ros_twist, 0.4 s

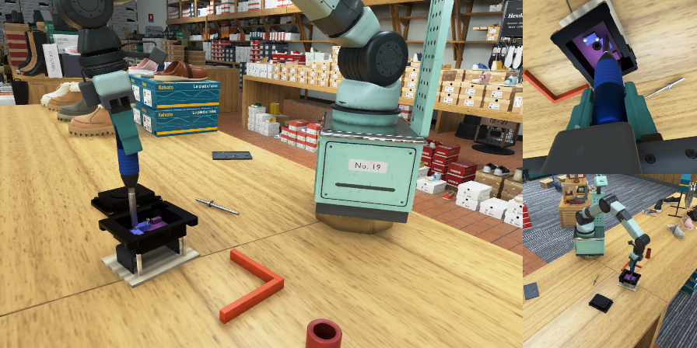R 418 307 228, -17 -15 -98, 65 -76 0, 34. Camera 81 870 389, 17 -93 -32, -98 -19 4

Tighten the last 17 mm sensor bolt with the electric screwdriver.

twist: {linear: {x: 0.000, y: 0.000, z: 0.000}, angular: {x: 0.00, y: 0.00, z: 0.00}}
gripper: {position: 0.024}
